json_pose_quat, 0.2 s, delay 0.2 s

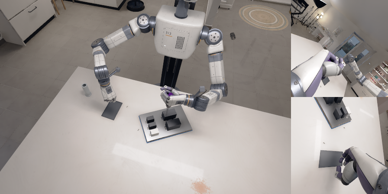R 538 -312 893, -16 -39 -91, 52 75 -41, 4, tips 18 33 106, 18 61 108, 7 43 74, -10 40 66, -21 39 60. L 513 13 1092, -48 -87 0, -87 48 -13, 0, tips 36 -65 102, 20 -37 69, 6 -35 70, -9 -30 67, -21 -28 67. Base. Camera 1045 81 1784, -54 -16 -83, -30 95 2
{"right": {"position": [0.538, -0.312, 0.893], "rotation": [0.020, -0.284, -0.935, 0.213], "gripper": 0.004, "thumb": [0.018, 0.033, 0.106], "index": [0.018, 0.061, 0.108], "middle": [0.007, 0.043, 0.074], "ring": [-0.010, 0.040, 0.066], "little": [-0.021, 0.039, 0.060]}, "left": {"position": [0.513, 0.013, 1.092], "rotation": [0.586, 0.320, -0.630, 0.397], "gripper": 0.000, "thumb": [0.036, -0.065, 0.102], "index": [0.020, -0.037, 0.069], "middle": [0.006, -0.035, 0.070], "ring": [-0.009, -0.030, 0.067], "little": [-0.021, -0.028, 0.067]}, "base": [0.000, 0.000, 0.000]}

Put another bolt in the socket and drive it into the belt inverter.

{"right": {"position": [0.527, -0.284, 0.900], "rotation": [0.025, -0.067, -0.971, 0.228], "thumb": [0.017, 0.033, 0.107], "index": [0.017, 0.060, 0.107], "middle": [0.007, 0.044, 0.074], "ring": [-0.010, 0.041, 0.067], "little": [-0.021, 0.039, 0.059]}, "left": {"position": [0.513, 0.013, 1.093], "rotation": [0.584, 0.320, -0.632, 0.396], "thumb": [0.034, -0.069, 0.100], "index": [0.021, -0.044, 0.056], "middle": [0.005, -0.043, 0.057], "ring": [-0.010, -0.042, 0.050], "little": [-0.023, -0.041, 0.047]}}
